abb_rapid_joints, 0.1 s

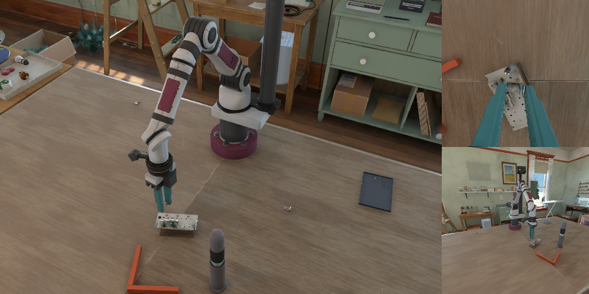R joints 2 35 101 -13 49 -99, 419 -18 856, 3 0 -100, -99 10 -3, 23. Camera 989 457 1718, -66 -34 -67, -45 89 -1
MoveAbsJ [2.4,34.6,101.3,-13.1,49.2,-99.2], vmax, fine, tool0;
g_MoveTo 22.9;

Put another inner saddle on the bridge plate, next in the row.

MoveAbsJ [-1.8,36.4,99.9,-12.7,49.0,-111.7], vmax, fine, tool0;
g_MoveTo 15.0;
